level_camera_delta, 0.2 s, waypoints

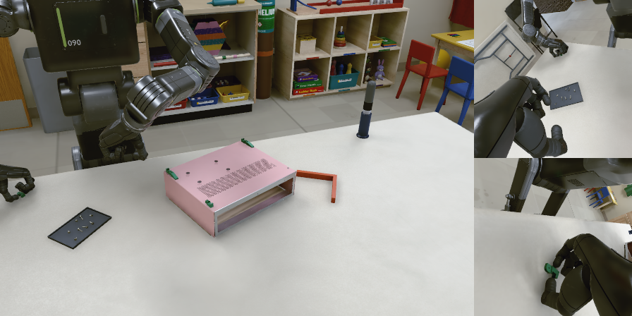R -666 796 1067, 18 98 -10, 50 0 86, 9, tips 17 29 106, 18 64 107, 6 43 75, -10 41 66, -22 39 60. L -266 539 880, 5 99 16, 97 -1 -24, 21, tips 17 -22 106, 17 -72 107, 6 -44 74, -10 -41 66, -22 -39 59. Base. Camera 792, 0 52 85, 100 0 0

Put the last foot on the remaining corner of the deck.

R500501499500500500503t500500500i499505504m500500500r500500500l500500500 L500500500500500500500t500500500i500500500m500500500r500500500l500500500 B500500500
